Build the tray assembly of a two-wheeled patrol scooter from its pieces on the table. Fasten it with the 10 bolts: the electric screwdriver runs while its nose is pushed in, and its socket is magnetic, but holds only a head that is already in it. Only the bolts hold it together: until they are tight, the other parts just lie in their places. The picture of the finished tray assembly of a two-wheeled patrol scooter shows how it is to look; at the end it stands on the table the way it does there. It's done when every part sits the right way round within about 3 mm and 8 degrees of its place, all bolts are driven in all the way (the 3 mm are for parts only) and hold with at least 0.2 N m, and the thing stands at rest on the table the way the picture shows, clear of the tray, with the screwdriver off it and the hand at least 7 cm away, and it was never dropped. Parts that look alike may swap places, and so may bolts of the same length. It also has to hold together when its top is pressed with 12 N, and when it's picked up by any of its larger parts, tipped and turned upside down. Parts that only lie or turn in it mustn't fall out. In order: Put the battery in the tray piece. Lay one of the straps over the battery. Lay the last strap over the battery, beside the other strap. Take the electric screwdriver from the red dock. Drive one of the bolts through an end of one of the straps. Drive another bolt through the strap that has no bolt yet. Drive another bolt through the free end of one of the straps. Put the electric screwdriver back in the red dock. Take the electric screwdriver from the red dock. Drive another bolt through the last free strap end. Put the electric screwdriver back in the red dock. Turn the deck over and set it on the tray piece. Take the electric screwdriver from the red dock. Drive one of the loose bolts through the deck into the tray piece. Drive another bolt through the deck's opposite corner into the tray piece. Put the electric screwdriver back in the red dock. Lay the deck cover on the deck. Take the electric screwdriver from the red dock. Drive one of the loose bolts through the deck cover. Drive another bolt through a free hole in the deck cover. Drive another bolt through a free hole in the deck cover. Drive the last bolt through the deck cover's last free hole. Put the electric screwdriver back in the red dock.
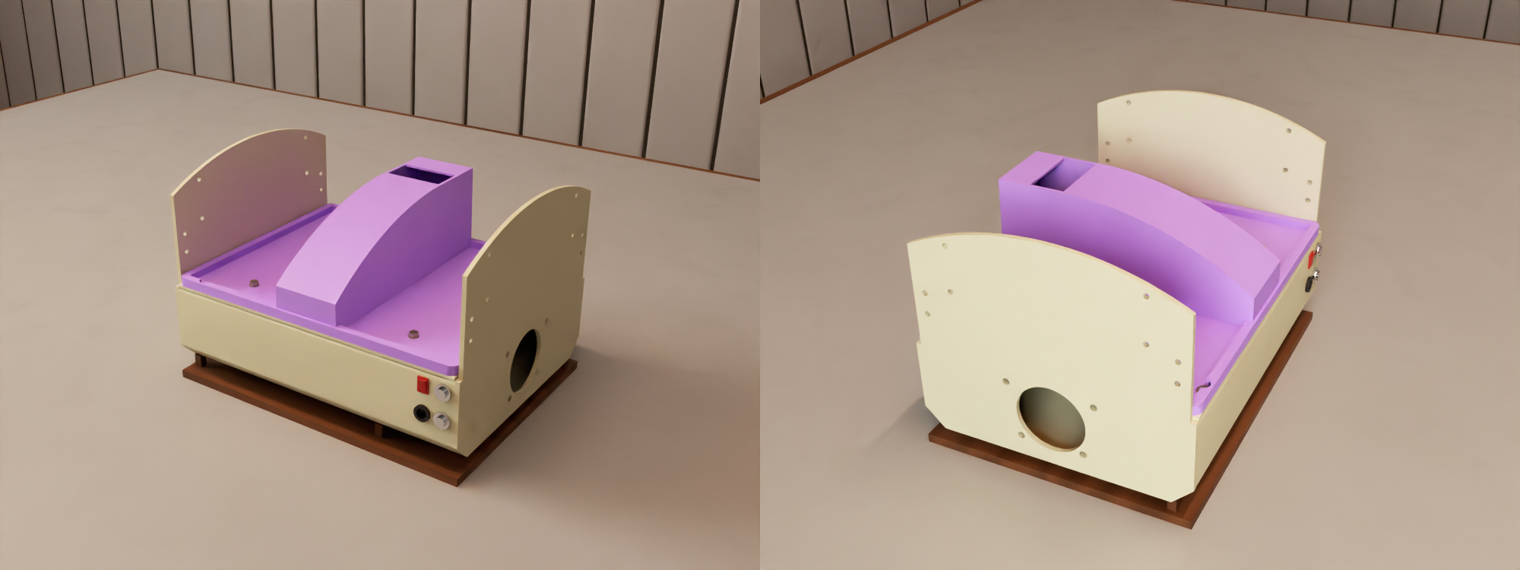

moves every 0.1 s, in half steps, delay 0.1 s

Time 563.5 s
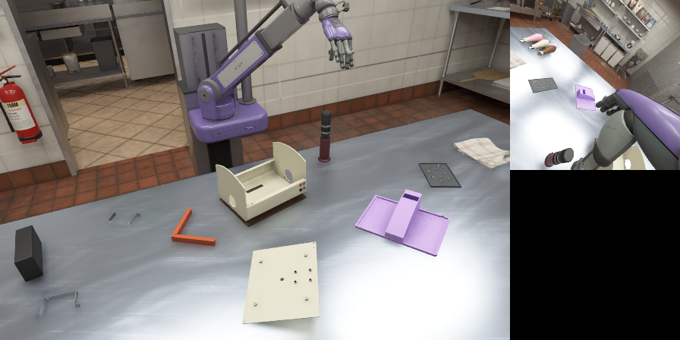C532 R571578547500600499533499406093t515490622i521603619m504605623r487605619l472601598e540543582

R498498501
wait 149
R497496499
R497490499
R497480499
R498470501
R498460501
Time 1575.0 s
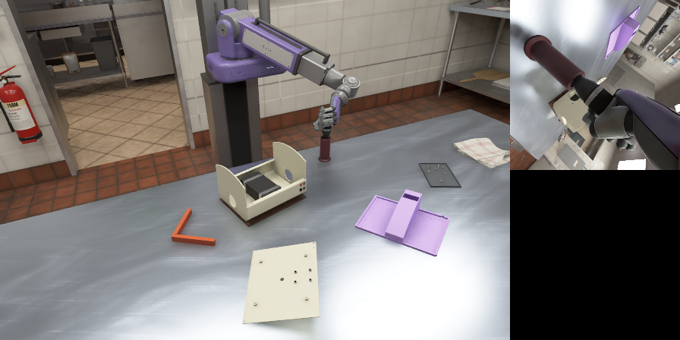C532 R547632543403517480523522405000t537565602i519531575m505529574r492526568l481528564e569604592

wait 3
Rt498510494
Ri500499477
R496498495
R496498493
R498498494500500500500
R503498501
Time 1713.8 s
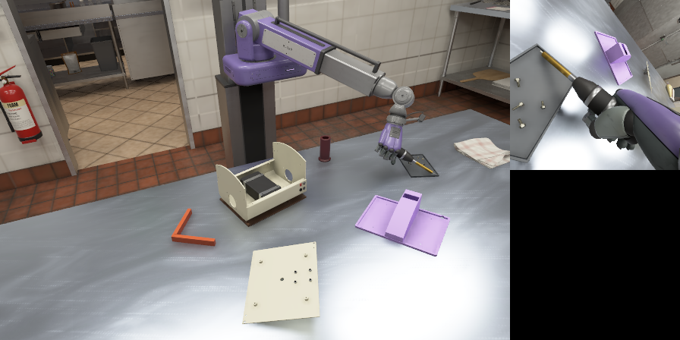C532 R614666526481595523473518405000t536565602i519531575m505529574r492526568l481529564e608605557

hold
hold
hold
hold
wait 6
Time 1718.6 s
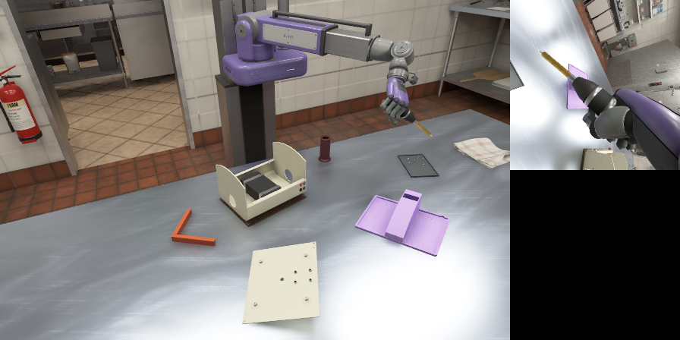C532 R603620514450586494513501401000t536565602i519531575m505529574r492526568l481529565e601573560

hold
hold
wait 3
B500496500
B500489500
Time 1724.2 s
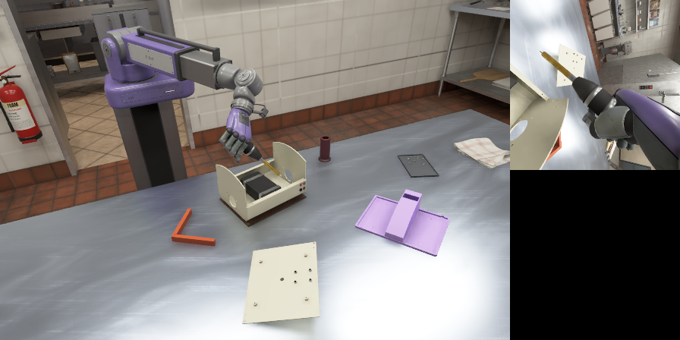C532 R477616462440575473538497407000t536565602i519531575m506529574r492526568l481529564e475574517

R501478478487462523500
R504480482487462523500
R508480485487462523500
R511480488487462523500
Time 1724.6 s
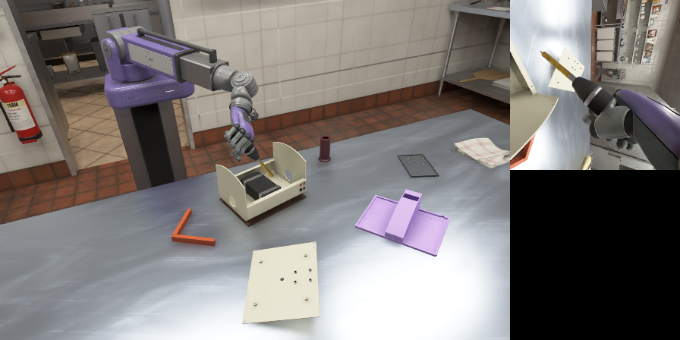C532 R478612457437560451561499421000t536565602i519531575m506529574r492526568l481529564e471576519

R511482490487460523500
R515484493487460523500m499500499
R516486497487462523500
R520486502487462523500
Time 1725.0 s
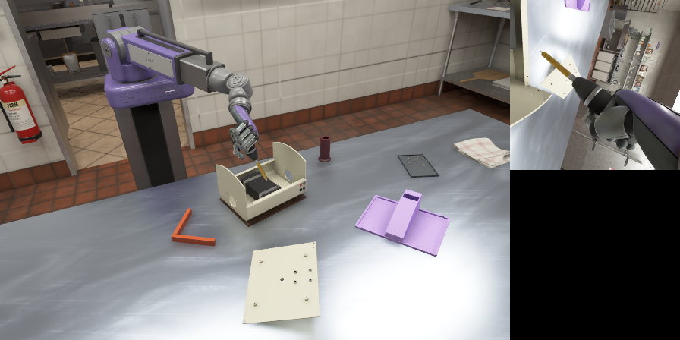C532 R482609455444544430580505440000t536565602i519531575m505529574r492526568l481529564e468578521

R518488504487462525500
R519492506489462525500
R518498509489464523500m501500499
R514508510491470518500i500500479
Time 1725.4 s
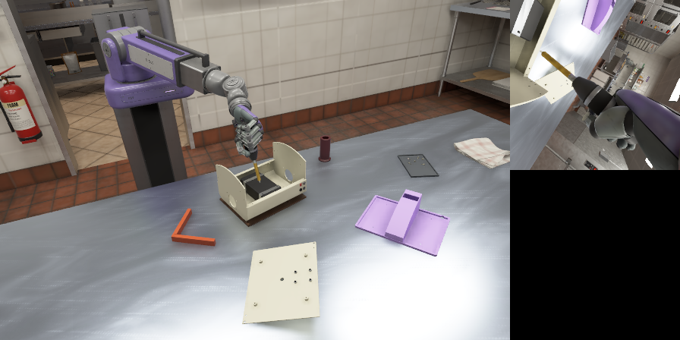C532 R487607455458528414591516461000t536565602i519531575m505529574r492526568l481529564e464581524

R511522509494478513500t498510494
R506536504496486508500
R503548503499492503500
R499550503
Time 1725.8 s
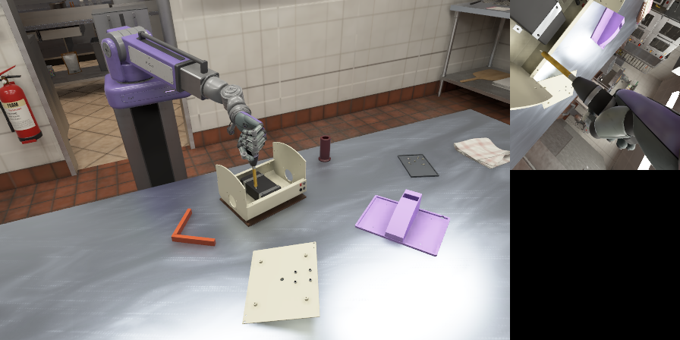C532 R489613456465522409593521470000t537565602i519531575m506529574r492526568l481529564e462586525

R496546501
R496534501
R496522501m500499498
R497512503
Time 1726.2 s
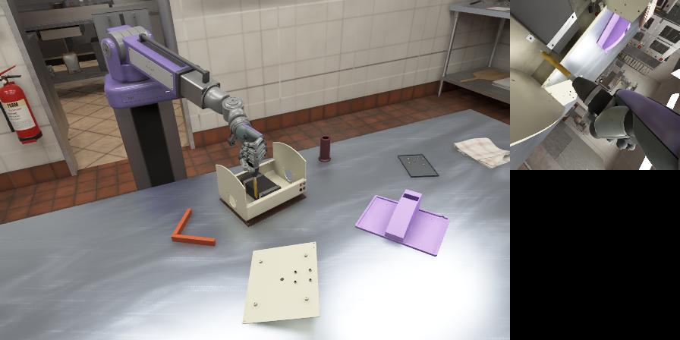C532 R489622456466522408593521471000t537565602i519531574m506529574r492526568l481529564e462594525

Rl504500497
R498498501503500501500
R498496501t497510493
hold
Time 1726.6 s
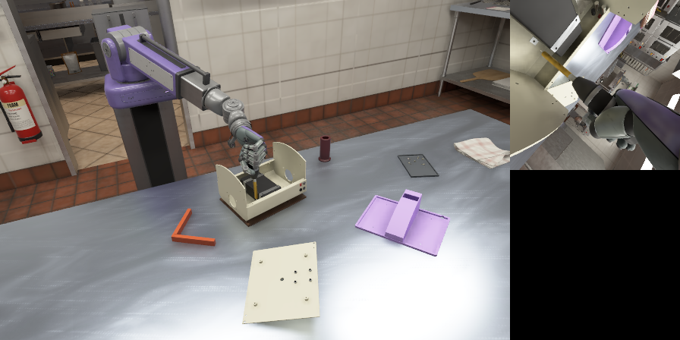C532 R489623456466522408593522471000t537565602i519531574m506528574r492526568l481528564e462595525

Rl504501497
hold
Rm499500499
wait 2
Ri501500479r499501487
Rl504502497
Rm501500499
hold
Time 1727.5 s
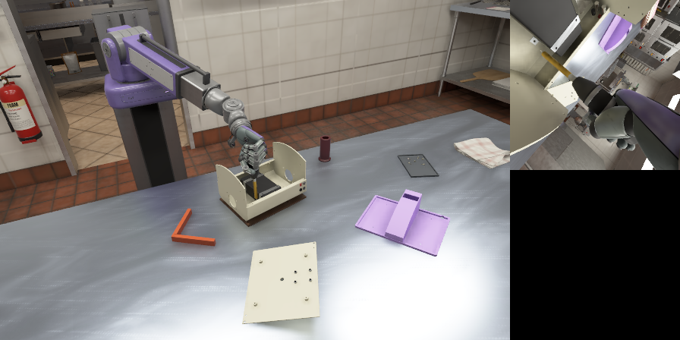C532 R489623456466522408593522471000t537565602i519531575m505529574r491526568l481529564e462595525

hold
hold
Rm500501498
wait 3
Rr500502487l503501497
Rm500500499
Rl504501497
Ri500500479
hold
Rm500499498
hold
hold
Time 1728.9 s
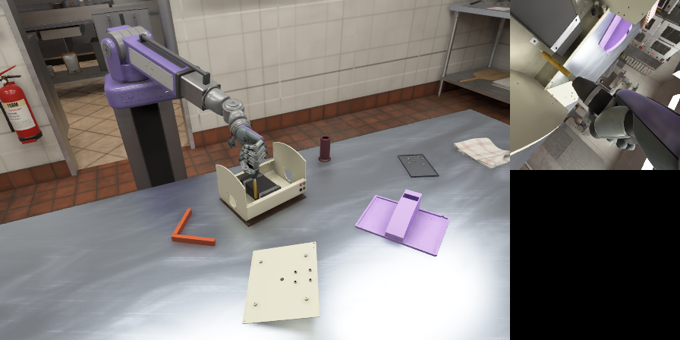C532 R489623456466522408593522471000t537565602i519531574m506529574r492526568l481529564e462595525

hold
hold
Rm500500499
hold
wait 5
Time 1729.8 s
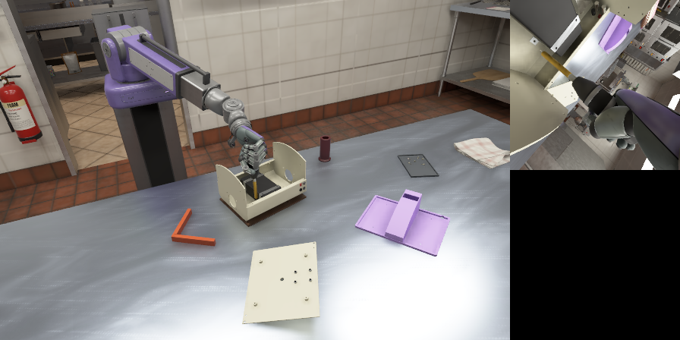C532 R489623456466522408593522471000t537565602i519531574m506529574r492526568l481529564e462595525

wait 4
Ri501500479
hold
hold
Rr499502486
hold
hold
hold
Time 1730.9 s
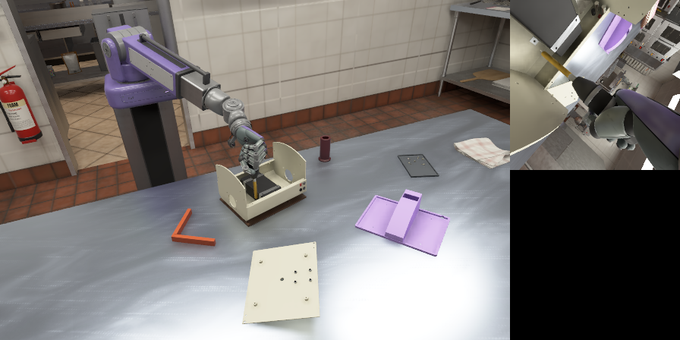C532 R489623456466522408593522471000t537565602i519531574m506529574r492526568l481529564e462595525

hold
hold
Rr500502486
hold
Rt497509494i500500479
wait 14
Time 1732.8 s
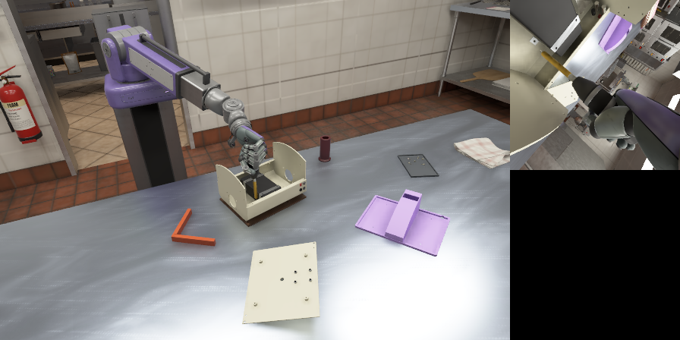C532 R489623456466522408593522471000t536566601i519531574m506529574r492526568l481529564e462595525

Ri501500479
R498500501
R500502500
R501506502
R501508502
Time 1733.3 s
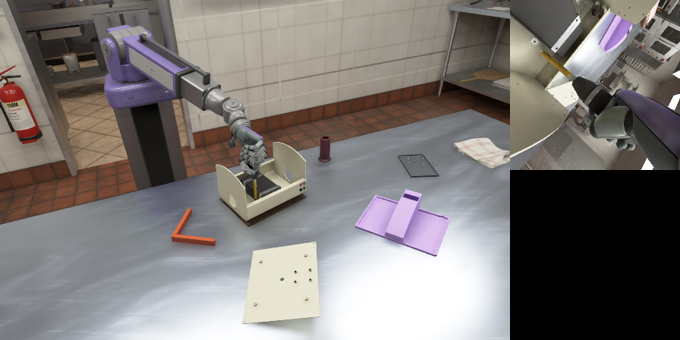C532 R489623456466522409593522471000t536566601i519531574m506529574r492526568l481529564e463596525

R503508501
R502508499502500499500
R501508502
R501508502
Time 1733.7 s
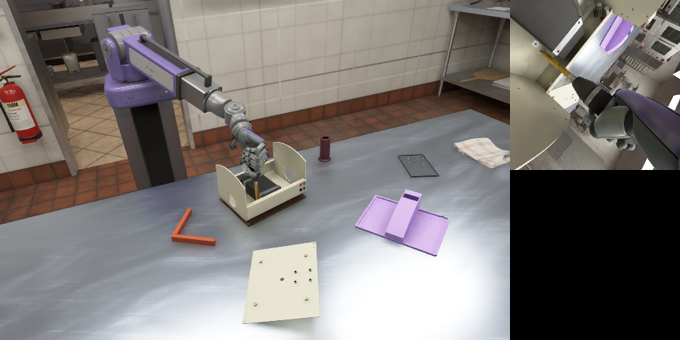C532 R490626456466522409593522471000t536566601i519531574m506529574r492526568l481529564e463597525

R501508502
R501510502m499500498
R499508503
R499506503i500500479
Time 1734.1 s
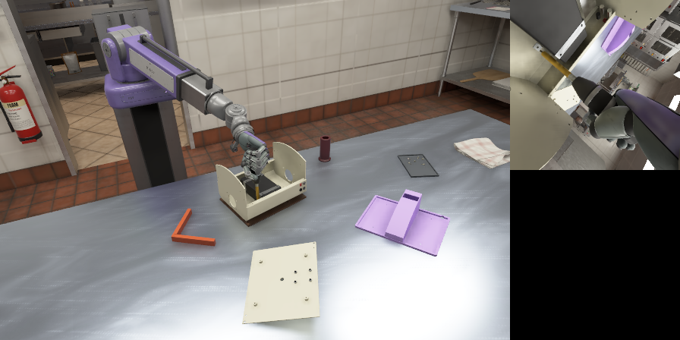C532 R490628456466522409593522471000t536566601i519531574m505529574r492526568l481529564e464599525

R499506503
R499506503
R499506503m501500499
R498504501
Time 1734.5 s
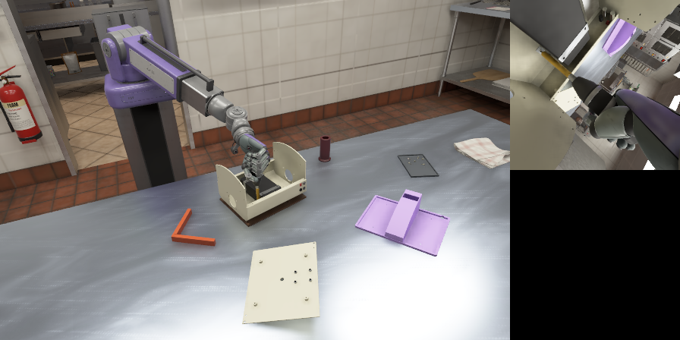C532 R490630457466522409593522471000t536566601i519531574m505529574r492526568l481529564e464601525

R498504501
R498504501
hold
R498496501
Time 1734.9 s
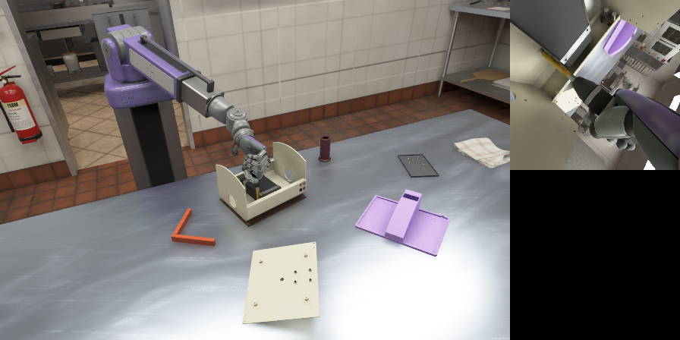C532 R490631457466523409593522471000t536566601i519531574m506529574r492526568l481529564e464602525

hold
Ri501500479
hold
hold
hold
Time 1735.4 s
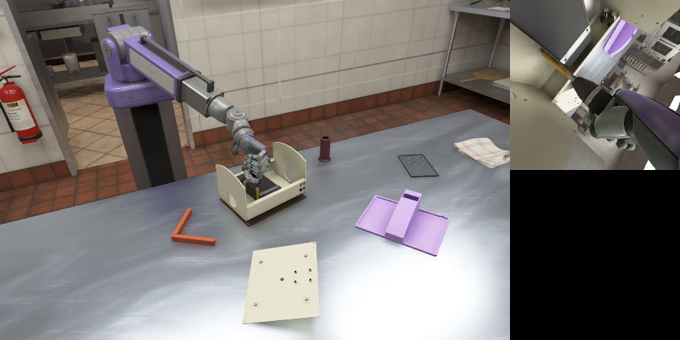C532 R491631457466522409593522471000t536566601i519531574m506529574r492526568l481529564e464601525

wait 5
R498500501
Rr499501486
R496502501
R497502499
R497504499
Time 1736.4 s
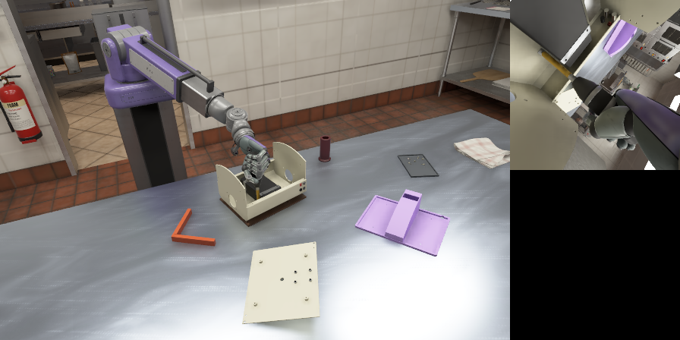C532 R490631456466523409593522471000t536566601i519531574m506529574r491526568l481529564e464602524

hold
hold
hold
hold
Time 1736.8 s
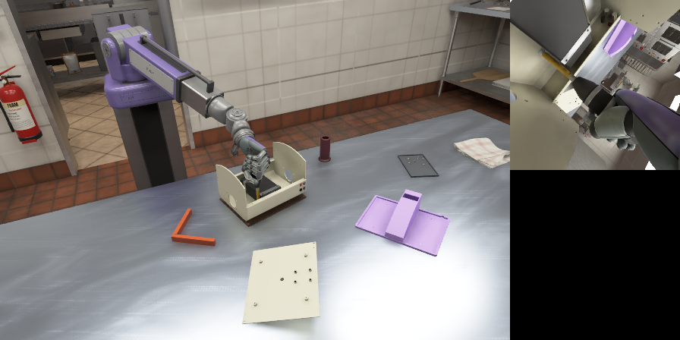C532 R490631456466523409593522471000t536566601i519531574m506529574r491526568l481529564e464602524

hold
Rr500502487
hold
Ri500500479
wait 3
R498502501
hold
hold
R497502499i501500479
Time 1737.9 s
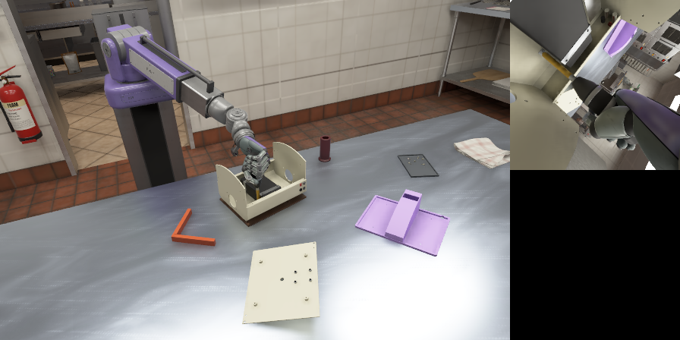C532 R490632456466523409593522471000t536566601i519531574m506529574r492526568l481529564e464602524

hold
Rm499500498
R498502501
hold
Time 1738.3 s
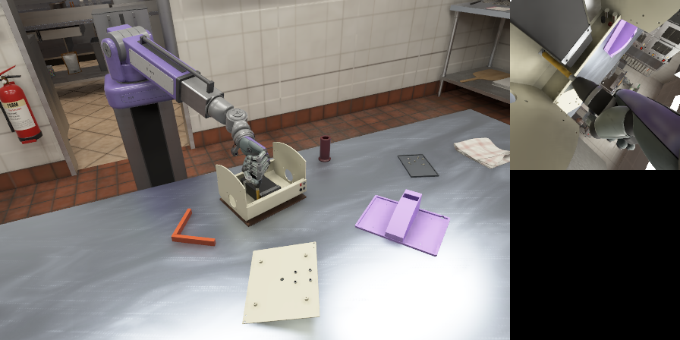C532 R490632456466523409593522471000t536566601i519531574m505529574r492526568l481529564e464602524

hold
R496502501
Rm501500499
R498504501
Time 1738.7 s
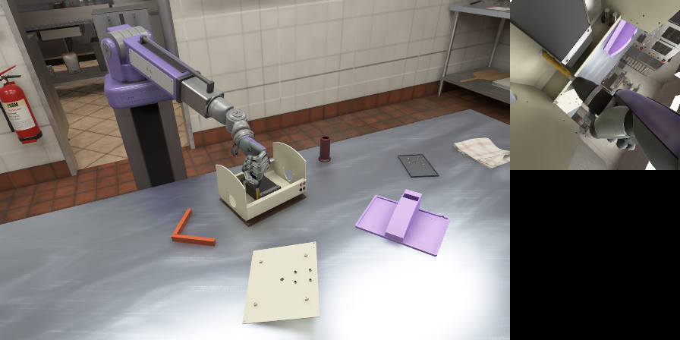C532 R490632456466523409593522471000t536566601i519531574m505529574r492526568l481529564e464602524

hold
R498502501
hold
Rl504501498
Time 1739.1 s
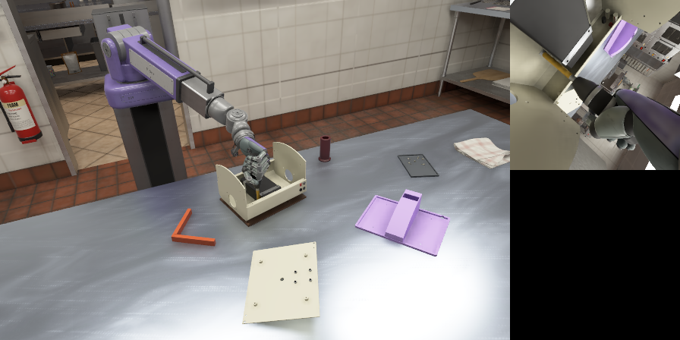C532 R490632456466523409593522471000t536566601i519531574m506529574r492526568l481529564e464602524

hold
hold
hold
hold
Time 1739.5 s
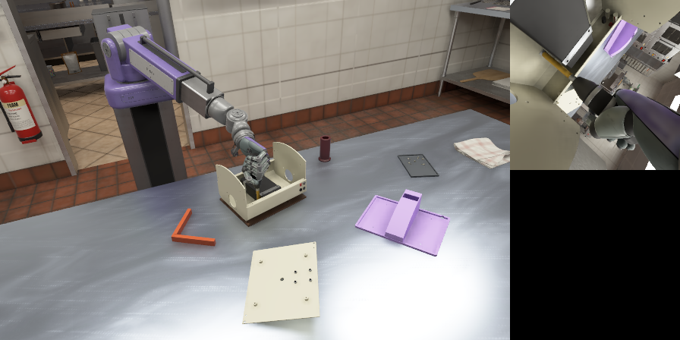C532 R490632456466523409593522471000t536566601i519531574m506529574r492526568l481529565e464602524

Rm500499499
hold
hold
hold
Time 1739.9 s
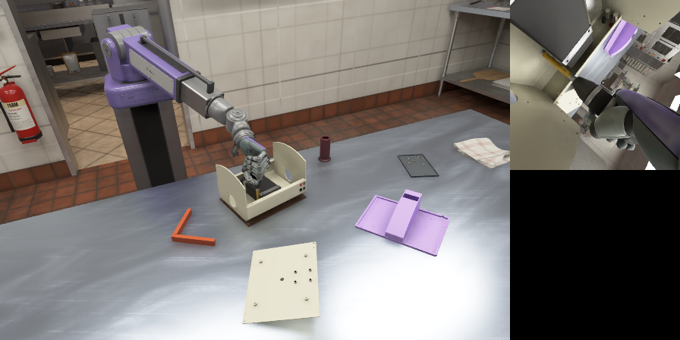C532 R490632456466523409593522471000t536566601i519531574m506528574r492526568l481529565e464602524

hold
R498502501m500500498
hold
hold
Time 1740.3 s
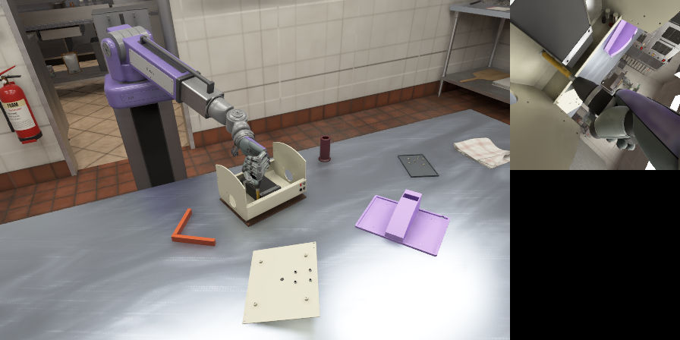C532 R490632456466523409593522471000t536566601i519531574m506528574r492526568l481529565e464602524

Rl504501497
R498504501
hold
hold
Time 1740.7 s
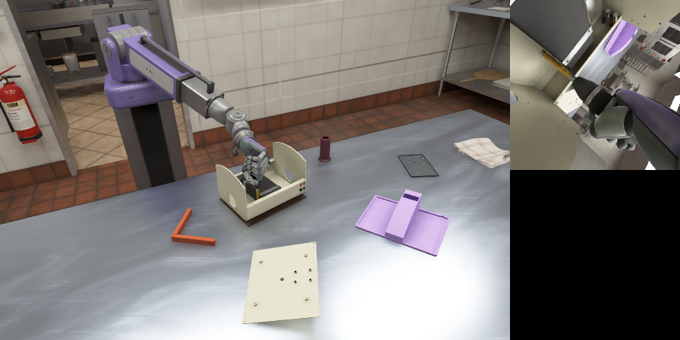C532 R490632456466523409593522471000t536566601i519531574m506528574r492526568l481529564e464603524

Rm500501499
hold
Rl504502497
hold
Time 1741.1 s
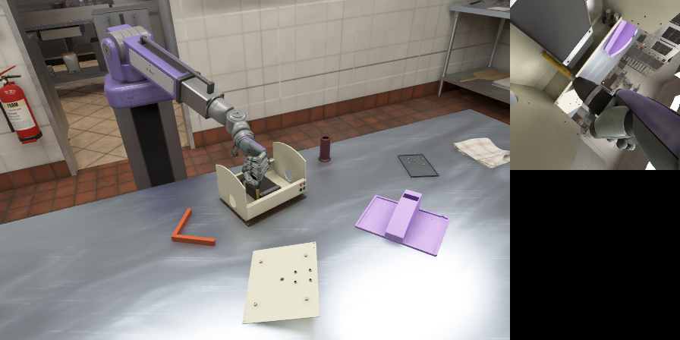C532 R490632456466523409593522471000t536566601i519531574m505529574r492526568l481529564e464603524

hold
hold
R496504501
Rl503501497
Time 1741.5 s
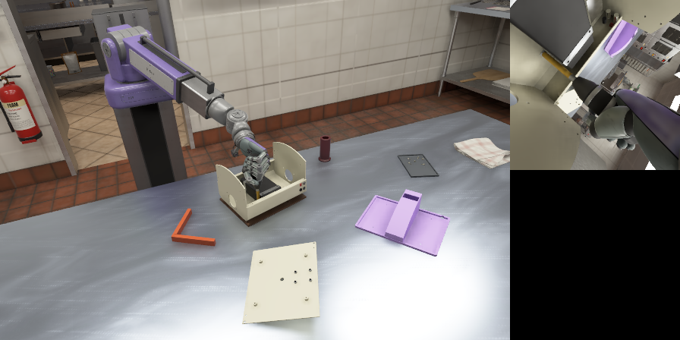C532 R491632456467523409593522471000t536565601i519531574m505529574r492526568l481529565e464603524

R496502499m500499498
hold
hold
R498502501
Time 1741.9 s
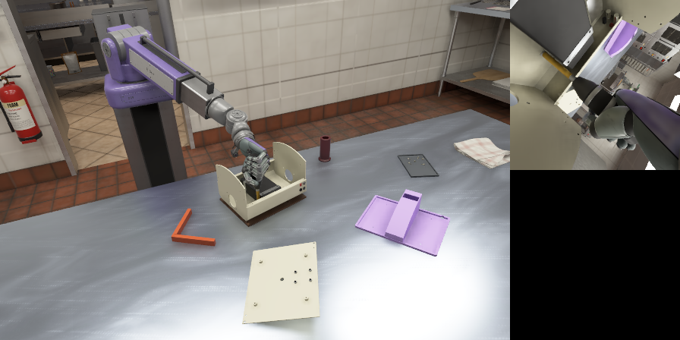C532 R490633456466523409593522471000t536566601i519531574m505529574r492526568l480529564e464603524

hold
hold
hold
hold
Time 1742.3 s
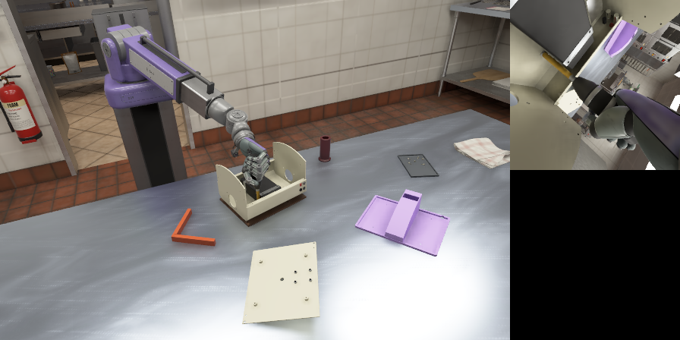C532 R490633456466523409593522471000t536566601i519531574m505529574r492526568l480529564e464603524

Rl504500497
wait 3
Rm501500499
hold
R498498501
R497494499m500500499
R497490499
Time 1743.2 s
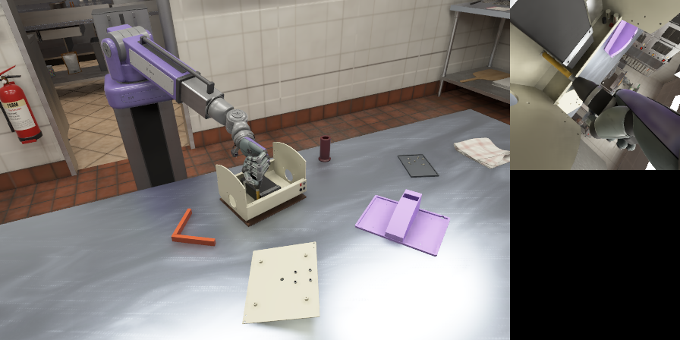C532 R490632456466523409593522471000t536566601i519531574m506529574r492526568l481528564e464602524

R496484499
R493476498r500502487
R489470498
R488472496l504501497
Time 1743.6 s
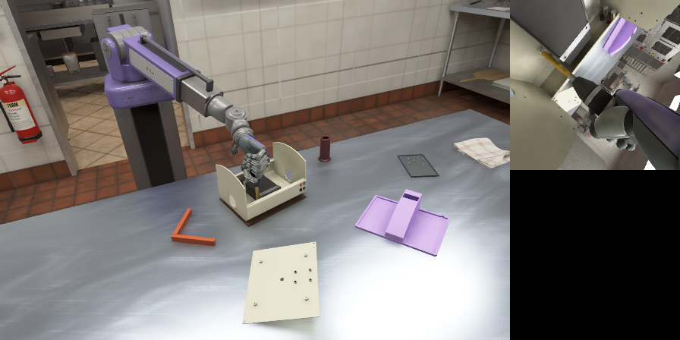C532 R490629456466522409593522471000t536566601i519531574m506529574r492526568l481528564e463600524

R487476494
R489482493m499500499
hold
R496494499
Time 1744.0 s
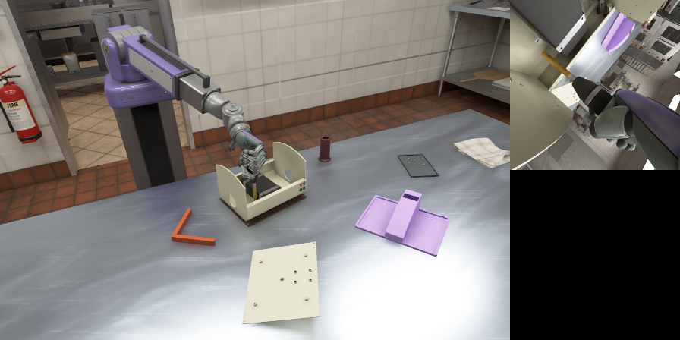C532 R488625455466522409593522471000t536566601i519531574m505529574r492526568l481528564e462597523

Rl503502497
hold
hold
hold
Rm501500499l504501497
hold
hold
hold
hold
Rr500501487
Rl504500497
hold
hold
Ri500500479
hold
Rm499500498
hold
hold
hold
hold
Rl503501497
hold
Ri501500479m501500499
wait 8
Rm500499498
hold
hold
hold
hold
Rl503502497
hold
Rr499502487
Rm499500499
hold
Rl504501498
hold
Rl504500497
Rm501500499
hold
Rr500502487
hold
Ri500500479l503501498
Rl504501497
Rm500501499
hold
hold
hold
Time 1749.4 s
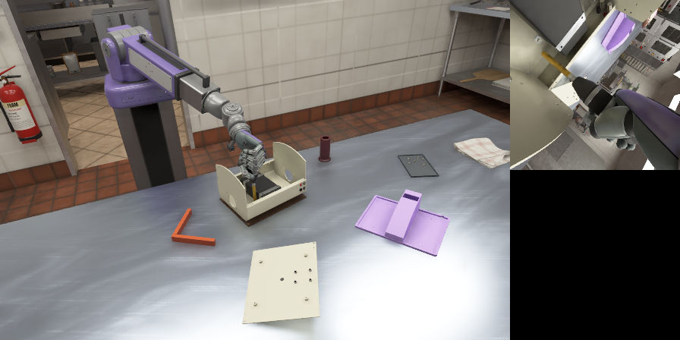C532 R488625454466522409593522471000t537566601i519531574m506529574r492526568l481529564e462597523

Rm500500498
hold
Ri501500479
hold
hold
Rm500499498
hold
hold
Rt498509494
Rm500500499
hold
hold
Rr500501487
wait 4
R499494503
R499490503i500500479
R496484501
R496478499
R496472499t497509495
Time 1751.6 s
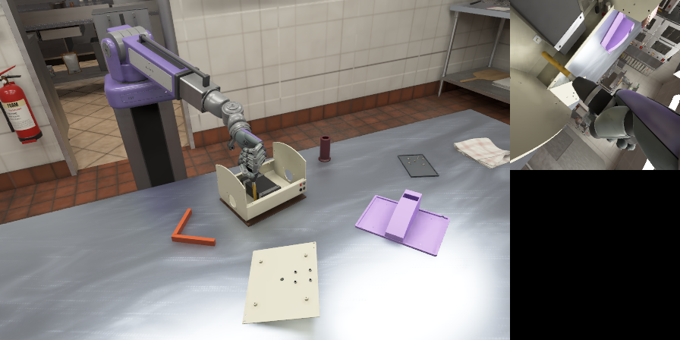C532 R488624455466522409593522471000t537566601i519531574m506529574r492526568l481529564e462595523

R498470501
R498468501
R499468503
R499468503
